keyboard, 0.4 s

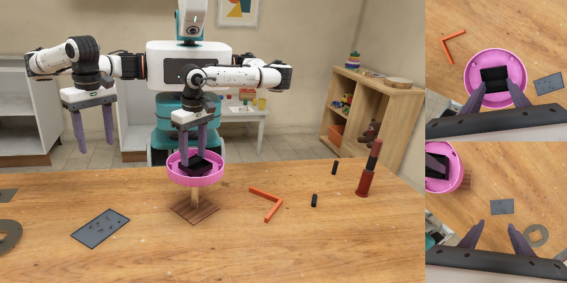R -310 386 747, 0 100 0, -70 0 -72, 68. L -41 458 817, 2 100 2, -70 2 -71, 60. Base. Camera 655, 2 44 90, 100 -4 0

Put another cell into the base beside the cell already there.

L> d1 f4 k1 j1 x10
